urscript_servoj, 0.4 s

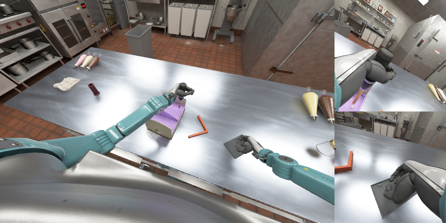R joints 47 61 -93 91 -17 -12 133, 444 -287 34, 7 49 -87, 99 -14 0, 2, tips 17 34 107, 18 60 108, 6 43 74. L joints 24 17 -34 90 17 -16 87, 578 31 233, 37 -90 -23, -93 -36 -6, 0, tips 15 -44 122, 21 -47 125, 5 -40 121. Torso joints 379. Base. Head 18 54. Camera 114 22 666, 55 18 -81, 31 -95 0
servoj([0.8275, 1.0724, -1.6278, 1.5822, -0.2918, -0.2090, 2.3155]) # right
rq_move(249) # right
set_thumb([0.017, 0.034, 0.107]) # right
set_index([0.018, 0.060, 0.108]) # right
set_middle([0.006, 0.043, 0.074]) # right
servoj([0.4149, 0.2922, -0.5926, 1.5663, 0.2926, -0.2717, 1.5137]) # left
rq_move(255) # left
set_thumb([0.015, -0.044, 0.122]) # left
set_index([0.021, -0.047, 0.125]) # left
set_middle([0.005, -0.040, 0.121]) # left
set_torso([0.379])
set_base([0.000, 0.000, 0.0000])
set_head([0.3132, 0.9489])

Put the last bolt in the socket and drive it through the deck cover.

servoj([0.8258, 1.0722, -1.6263, 1.5815, -0.2930, -0.2088, 2.3160]) # right
set_thumb([0.017, 0.035, 0.107]) # right
set_index([0.018, 0.060, 0.107]) # right
servoj([0.4203, 0.2950, -0.5902, 1.5806, 0.2951, -0.2927, 1.5139]) # left
set_thumb([0.028, -0.075, 0.104]) # left
set_index([0.017, -0.014, 0.101]) # left
set_middle([0.005, -0.033, 0.117]) # left
